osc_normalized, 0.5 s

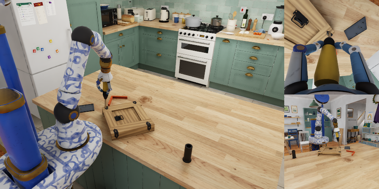R 464 176 213, 4 20 -98, 23 95 20, 29, tips 0 -31 146, 16 7 146, -16 9 146. Base. Camera -384 -743 868, 71 51 -49, 59 -81 0

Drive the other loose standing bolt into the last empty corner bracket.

[0.023, 0.125, 0.041, -0.230, 0.054, -0.001, 0.80, 0.000, 0.000, 0.000, 0.000, 0.000, 0.000, 0.000, 0.000, 0.000, 0.000, 0.000, 0.000]
